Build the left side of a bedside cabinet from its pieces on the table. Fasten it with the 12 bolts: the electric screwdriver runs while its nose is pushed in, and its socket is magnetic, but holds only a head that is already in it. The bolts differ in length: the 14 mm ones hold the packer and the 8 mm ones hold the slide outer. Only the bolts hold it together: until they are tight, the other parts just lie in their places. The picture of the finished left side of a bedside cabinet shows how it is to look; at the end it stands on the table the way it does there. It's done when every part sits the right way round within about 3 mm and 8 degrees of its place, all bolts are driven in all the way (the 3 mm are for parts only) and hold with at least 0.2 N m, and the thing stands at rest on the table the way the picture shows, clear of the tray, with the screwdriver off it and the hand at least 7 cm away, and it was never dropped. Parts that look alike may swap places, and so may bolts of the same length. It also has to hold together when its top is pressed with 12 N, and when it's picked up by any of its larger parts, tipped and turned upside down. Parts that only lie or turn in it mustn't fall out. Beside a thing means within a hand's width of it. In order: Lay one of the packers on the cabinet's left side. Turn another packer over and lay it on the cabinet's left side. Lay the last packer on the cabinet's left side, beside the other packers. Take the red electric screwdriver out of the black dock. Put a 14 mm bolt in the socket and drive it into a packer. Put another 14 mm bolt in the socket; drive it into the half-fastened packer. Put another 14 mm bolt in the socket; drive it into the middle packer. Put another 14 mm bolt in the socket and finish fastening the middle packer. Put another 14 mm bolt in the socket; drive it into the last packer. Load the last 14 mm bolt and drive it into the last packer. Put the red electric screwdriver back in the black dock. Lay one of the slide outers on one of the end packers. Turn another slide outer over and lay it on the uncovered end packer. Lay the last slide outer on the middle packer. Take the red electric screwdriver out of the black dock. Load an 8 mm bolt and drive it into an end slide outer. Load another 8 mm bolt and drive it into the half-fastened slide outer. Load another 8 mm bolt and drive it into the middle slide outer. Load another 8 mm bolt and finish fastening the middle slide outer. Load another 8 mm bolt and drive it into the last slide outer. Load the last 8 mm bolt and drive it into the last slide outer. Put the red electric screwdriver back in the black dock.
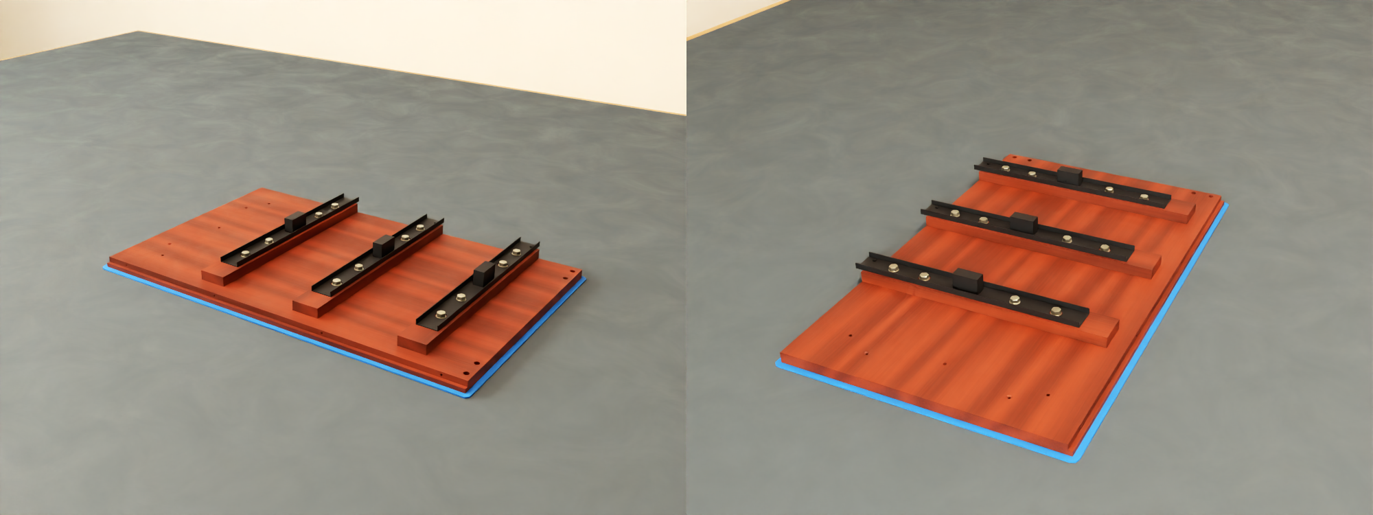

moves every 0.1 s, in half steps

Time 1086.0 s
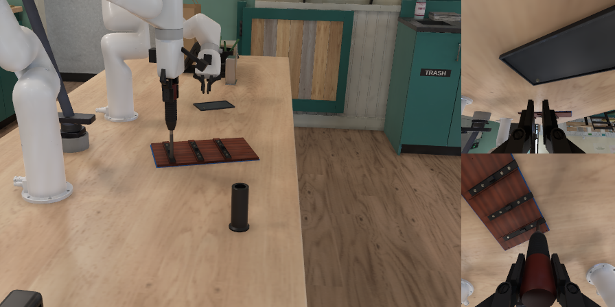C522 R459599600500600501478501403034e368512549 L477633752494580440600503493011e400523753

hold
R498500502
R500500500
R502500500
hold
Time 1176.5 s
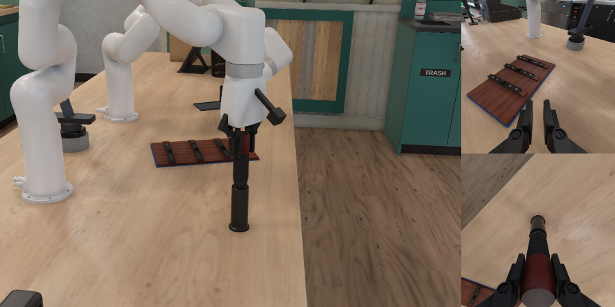C522 R508602508499600500430500429034e410515540 L505616677434536434429501571014e455544738

hold
hold
hold
hold
hold
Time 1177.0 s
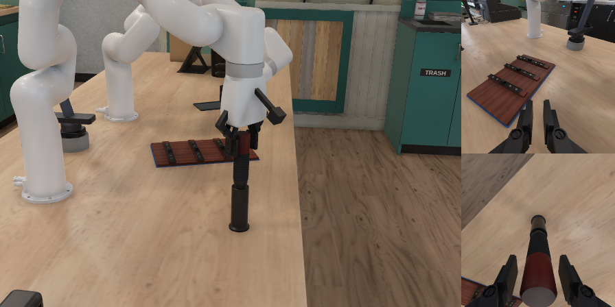C522 R508602509499600500430500429060e410515541 L505616677434536434429501571014e455544738

hold
hold
R500498500
R500488500
R498472500
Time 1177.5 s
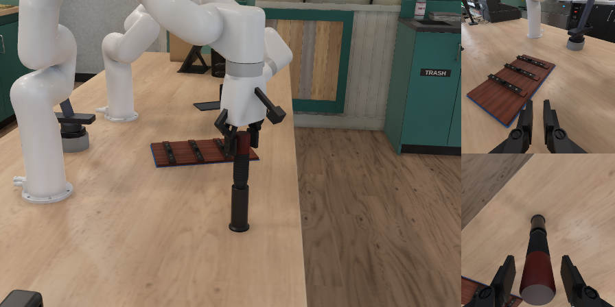C522 R508601509499600500430500429061e410515541 L505616677434536434429501571014e455544738

R498450498
R498434498
R500426498
R500428498
R500450498
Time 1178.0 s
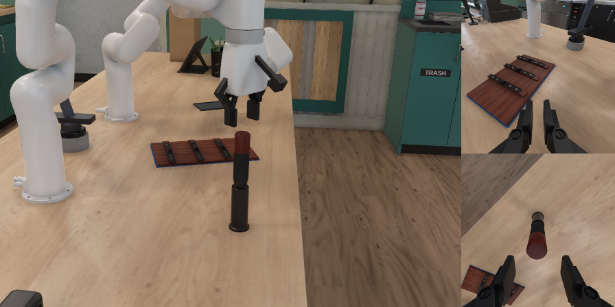C522 R508584508500600500430500429061e407514541 L505616677434536434429501571014e455544738

R500468498
R500484500
R500494500
hold
hold
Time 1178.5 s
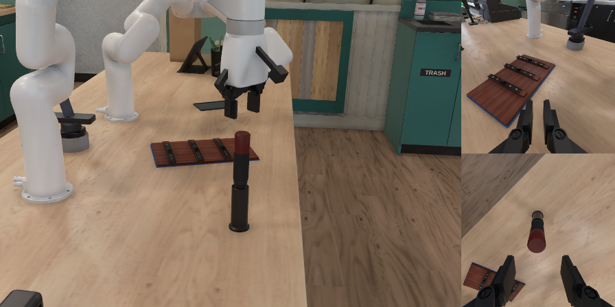C522 R508581508499600500430500429061e407514541 L505616677434536434429501571014e455544738

hold
hold
hold
hold
hold
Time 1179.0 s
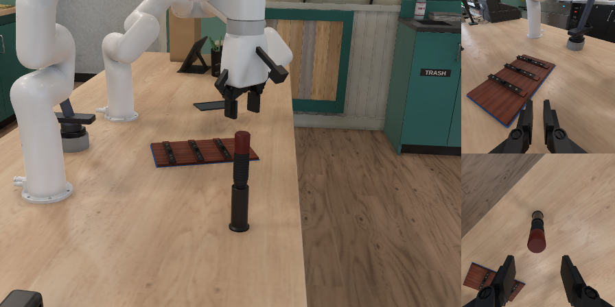C522 R508581508499600500430500429061e407514541 L505616677434536434429501571014e455544738

done
